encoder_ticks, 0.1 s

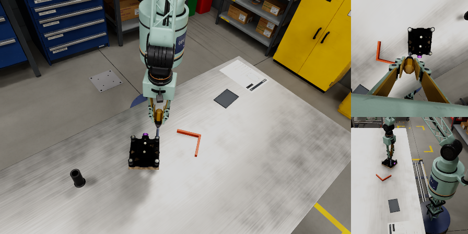R joints 62 46 118 3 17 2, 348 -578 213, 0 3 -100, -91 -41 -1, 32. Torso joints 303. Base. Camera 683 -1148 1011, -26 59 -76, 86 51 9
2750,2570,3393,2081,2242,2068,32,303,0,0,2048

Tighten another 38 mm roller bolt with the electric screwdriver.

2750,2570,3393,2081,2241,2067,0,303,0,0,2048
